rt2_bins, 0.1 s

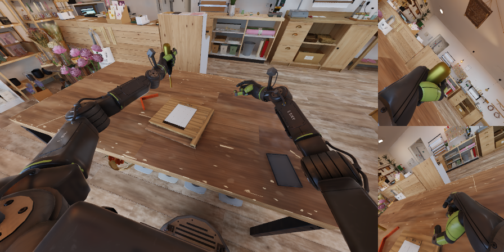R 748 -34 186, 13 90 -42, 99 -15 0, 32, tips 16 15 108, 16 79 109, 6 44 74, -10 40 66, -21 39 60. L 786 287 313, 75 -66 7, -64 -75 -13, 0, tips 36 -63 102, 20 -35 71, 6 -33 71, -9 -30 66, -21 -28 66. Base. Head 17 47. Camera 102 22 545, 65 20 -73, 29 -96 0

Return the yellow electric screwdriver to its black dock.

0 128 128 128 128 128 128 170 128 128 128 128 128 128 128 128 128 128 128 128 128 128 128 128 128 128 128 128 128 254 128 128 128 128 128 128 128 128 128 128 128 128 128 128 128 127 143 128 128 128
